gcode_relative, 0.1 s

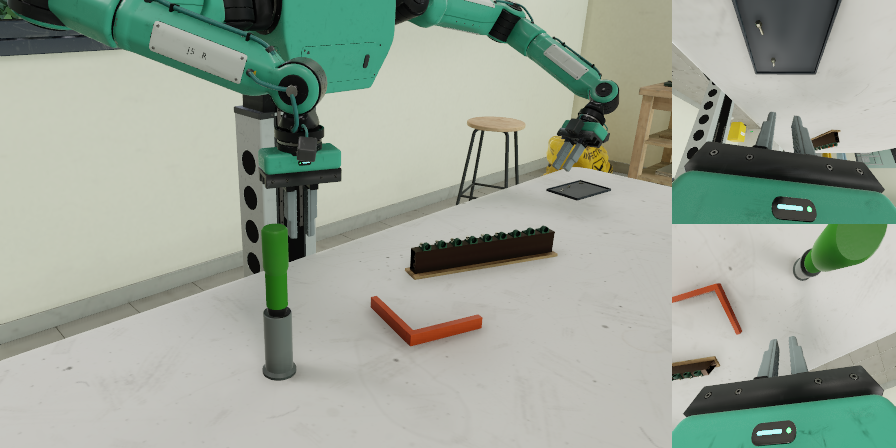R 505 -398 172, 0 0 -100, -36 -93 0, 15. L 419 514 85, -8 -63 -77, 96 -26 11, 24. Base. Camera 1161 -896 500, -70 61 -36, 65 76 0

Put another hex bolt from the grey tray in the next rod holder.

T2 G91 G1 X-2.4 Y10.3 Z-11.5 A-0.9 B1.7 C1.7 S24.0
